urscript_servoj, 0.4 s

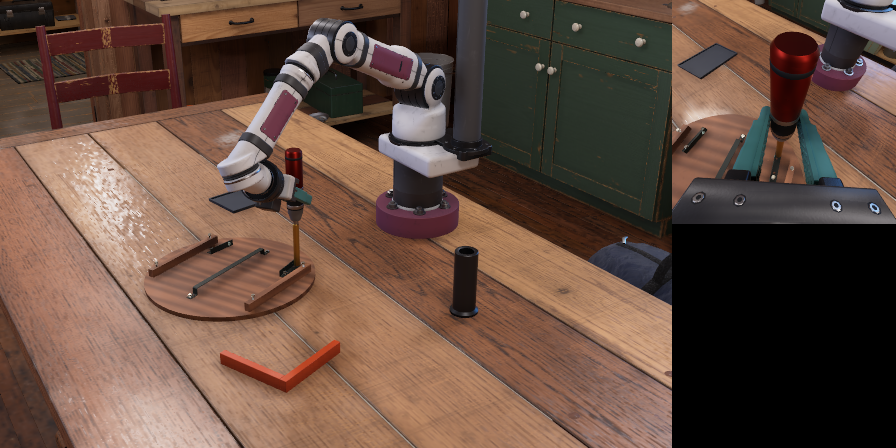R joints -22 58 72 -68 137 -65, 309 58 904, -66 -54 -52, -63 77 -1, 30. Camera 964 1347 1509, -45 -79 -41, -86 50 -2
servoj([-0.3871, 1.0066, 1.2487, -1.1793, 2.3925, -1.1360])
rq_move(158)

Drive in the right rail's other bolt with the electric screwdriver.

servoj([-0.3851, 1.0096, 1.2553, -1.1576, 2.3654, -1.1189])
rq_move(255)
